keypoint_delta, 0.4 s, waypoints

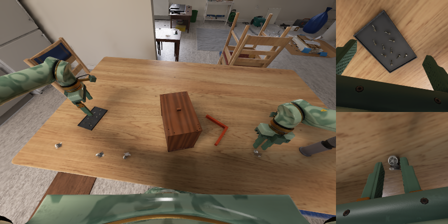R 435 523 181, -7 96 -26, 98 1 -22, 27. L -414 457 377, 0 100 0, 38 0 -93, 108. Base. Head 0 54. Camera 566, 0 81 59, 100 0 0

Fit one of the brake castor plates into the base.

R499530493502500502502500503 L500500500 B500500500 E500499
